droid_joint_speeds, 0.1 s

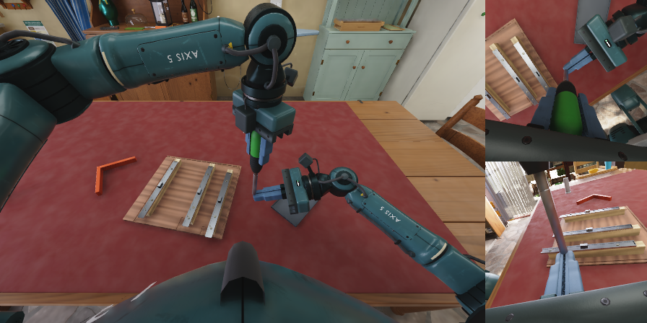R joints 22 40 -39 104 -69 55 -71, 401 -41 113, 0 96 -28, 100 0 0, 1. L joints 100 10 -83 93 -80 98 32, 400 -31 266, 1 1 -100, -80 -60 -1, 30. Torso joints 360. Base. Head 0 45. Camera 111 0 531, 71 0 -71, 0 -100 0

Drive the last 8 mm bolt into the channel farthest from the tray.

[0.05, 0.02, -0.05, 0.02, -0.08, -0.01, 0.08, 0.92, 0.00, 0.00, 0.00, 0.00, 0.00, 0.00, 0.00, 1.00, 0.000, 0.000, 0.000, 0.00, 0.00, 0.00]
